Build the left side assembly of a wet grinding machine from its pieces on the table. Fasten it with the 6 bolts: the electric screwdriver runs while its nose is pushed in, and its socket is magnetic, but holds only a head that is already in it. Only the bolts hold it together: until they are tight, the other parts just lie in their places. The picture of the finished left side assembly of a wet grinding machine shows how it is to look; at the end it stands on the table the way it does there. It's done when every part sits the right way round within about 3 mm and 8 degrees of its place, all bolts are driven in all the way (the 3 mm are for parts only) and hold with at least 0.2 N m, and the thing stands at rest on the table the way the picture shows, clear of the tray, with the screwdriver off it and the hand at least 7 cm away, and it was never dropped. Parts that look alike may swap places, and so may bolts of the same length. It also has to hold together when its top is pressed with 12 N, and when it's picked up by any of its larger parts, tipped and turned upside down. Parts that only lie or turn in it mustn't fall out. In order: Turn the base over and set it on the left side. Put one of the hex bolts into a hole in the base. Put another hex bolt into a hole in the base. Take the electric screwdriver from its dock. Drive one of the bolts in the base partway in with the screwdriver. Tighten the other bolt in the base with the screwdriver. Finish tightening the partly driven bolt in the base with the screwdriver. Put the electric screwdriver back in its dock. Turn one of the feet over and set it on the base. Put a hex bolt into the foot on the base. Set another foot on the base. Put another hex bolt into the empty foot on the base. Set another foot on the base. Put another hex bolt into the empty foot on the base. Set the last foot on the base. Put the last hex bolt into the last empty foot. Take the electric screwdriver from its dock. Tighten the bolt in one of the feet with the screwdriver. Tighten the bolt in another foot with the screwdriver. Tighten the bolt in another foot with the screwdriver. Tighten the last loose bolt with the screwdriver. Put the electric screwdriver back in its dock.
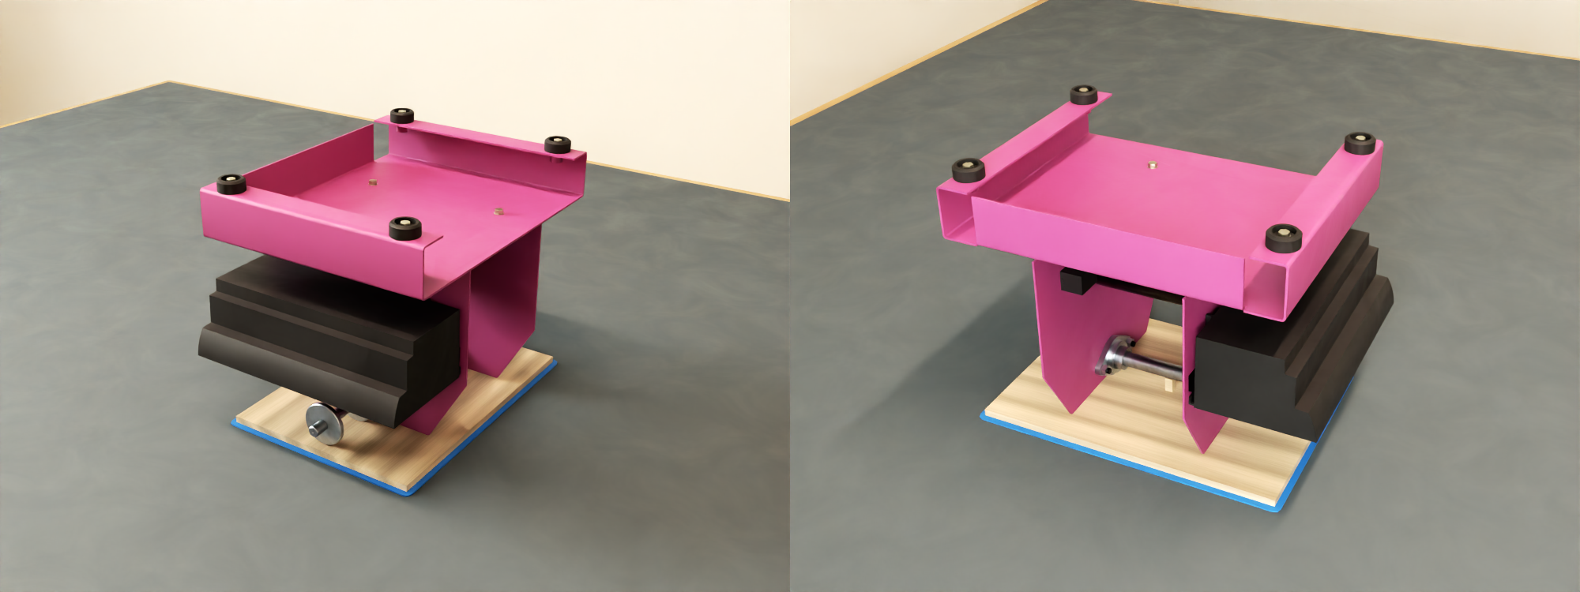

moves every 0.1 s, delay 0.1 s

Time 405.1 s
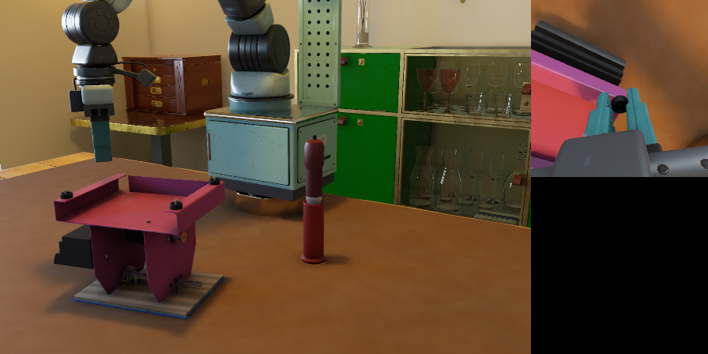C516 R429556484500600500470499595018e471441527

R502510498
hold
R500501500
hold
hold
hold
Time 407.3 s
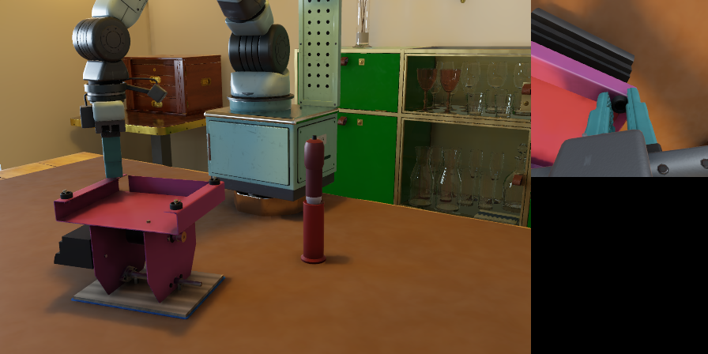C516 R433562483500600500470500595018e470443523

R500503500
R500503500
R500500500
hold
hold
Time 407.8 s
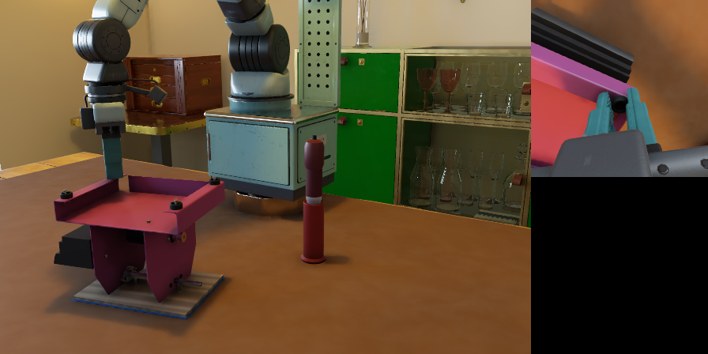C516 R433563483500600500470500595018e470444523

hold
hold
hold
hold
R500500500500500500515
R499500500500501500512
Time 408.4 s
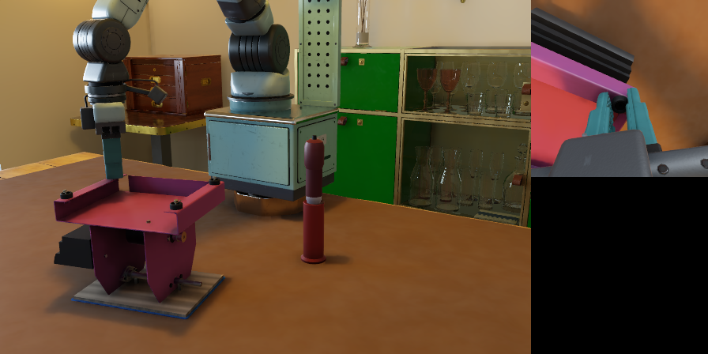C516 R433563483500600500470500595018e470444523

hold
R500500500500500500500
hold
hold
hold
hold
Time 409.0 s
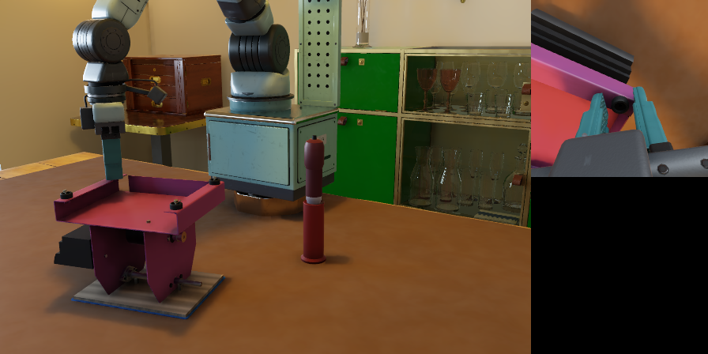C516 R433563483500600500470500595030e470444523

hold
hold
hold
hold
hold
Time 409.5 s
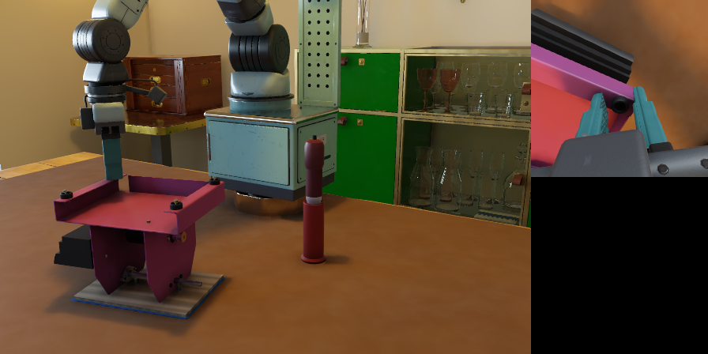C516 R433563483500600500470500595030e470444523

hold
hold
hold
hold
hold
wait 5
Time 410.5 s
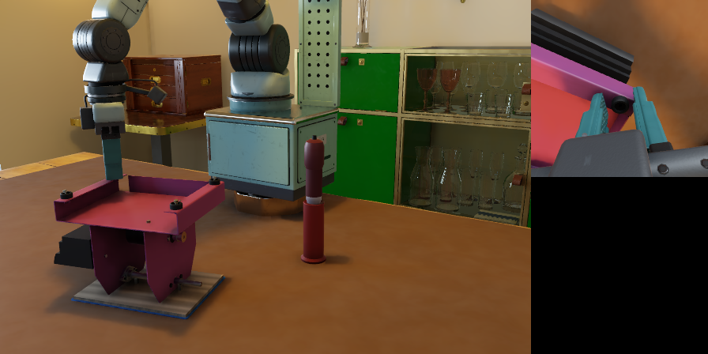C516 R433563483500600500470500595030e470444523

hold
hold
hold
hold
hold
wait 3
